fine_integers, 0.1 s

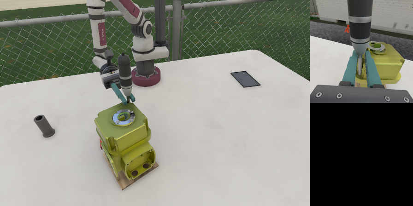R 423 -126 207, 94 31 -14, 31 -95 0, 17. Camera 866 -125 561, -74 15 -65, 22 97 -4
42329,-12556,20656,-22015,-3520,-19024,1685

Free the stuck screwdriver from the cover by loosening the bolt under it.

42385,-12735,20667,-22999,-1620,-19880,1678
